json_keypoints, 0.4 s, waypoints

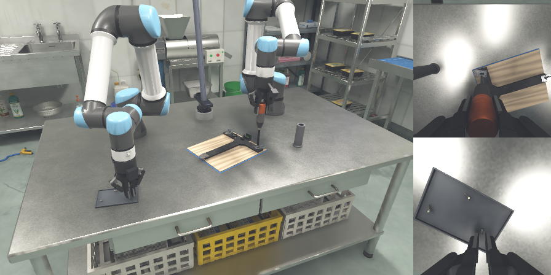R 584 -495 35, 0 0 -100, -33 94 0, 11. L 439 107 210, 1 0 -100, 0 -100 0, 35. Camera 1451 -522 700, -82 31 -48, 35 94 0
{"right": {"points": [584.7, -494.7, 155.1, 589.6, -509.4, 35.1, 579.2, -480.2, 35.1]}, "left": {"points": [437.4, 107.4, 329.8, 438.7, 79.5, 209.9, 438.8, 134.6, 209.8]}}

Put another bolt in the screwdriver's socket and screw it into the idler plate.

{"right": {"points": [585.0, -494.7, 147.3, 590.6, -511.0, 27.4, 579.2, -479.0, 27.3]}, "left": {"points": [436.8, 107.4, 326.8, 438.7, 96.9, 206.9, 438.7, 117.2, 206.8]}}
